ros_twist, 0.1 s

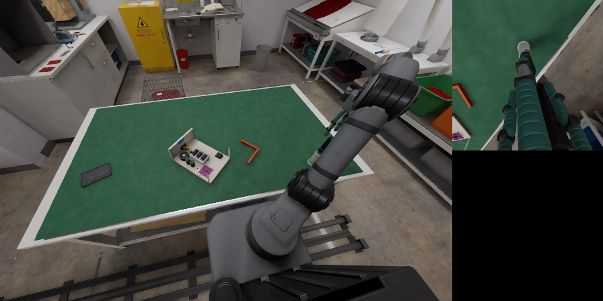R 374 -453 254, 0 2 -100, -26 -96 -2, 62. Base. Camera 12 152 771, 58 -13 -80, -22 -98 0

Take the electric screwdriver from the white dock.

twist: {linear: {x: -0.002, y: -0.006, z: -0.021}, angular: {x: 0.00, y: 0.00, z: 0.00}}
gripper: {position: 0.062}
cmd_vel: {linear: {x: 0.000, y: 0.000}, angular: {z: 0.00}}
